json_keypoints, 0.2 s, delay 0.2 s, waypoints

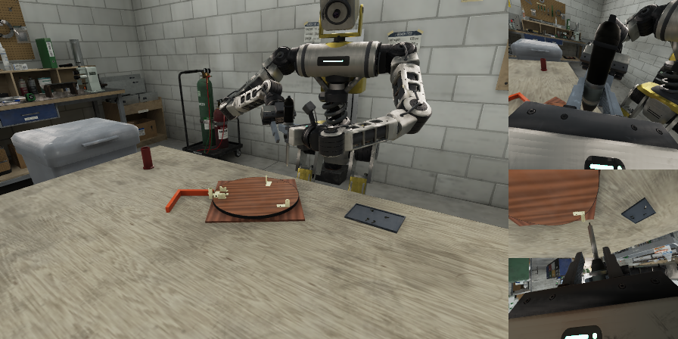R 402 -66 205, 57 49 -66, -66 75 -1, 36. L 422 -46 248, -56 -83 0, -83 56 -3, 31. Base. Camera 1280 328 481, -80 -47 -37, -49 87 -4
{"right": {"points": [333.1, -125.0, 284.3, 420.0, -87.0, 205.7, 383.3, -45.2, 205.0]}, "left": {"points": [489.3, 54.0, 248.4, 401.3, -31.4, 247.1, 443.2, -59.6, 248.7]}, "base": [0.0, 0.0, 0.000]}

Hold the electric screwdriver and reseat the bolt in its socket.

{"right": {"points": [333.1, -125.4, 284.8, 419.9, -87.3, 206.1, 383.0, -45.6, 205.3]}, "left": {"points": [488.8, 54.2, 248.8, 404.9, -34.0, 247.6, 438.6, -56.7, 248.9]}}
